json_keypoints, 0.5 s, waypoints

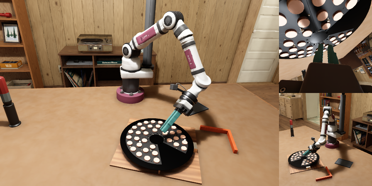R 418 87 78, 31 -67 -68, 90 -3 43, 10. Camera 951 -117 520, -88 16 -46, 16 99 4
{"arm": {"points": [381.6, 166.8, 159.6, 404.8, 87.3, 71.4, 431.9, 86.5, 84.5]}}

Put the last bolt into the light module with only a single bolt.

{"arm": {"points": [315.4, 213.9, 176.5, 336.3, 162.3, 69.1, 355.2, 145.3, 85.2]}}
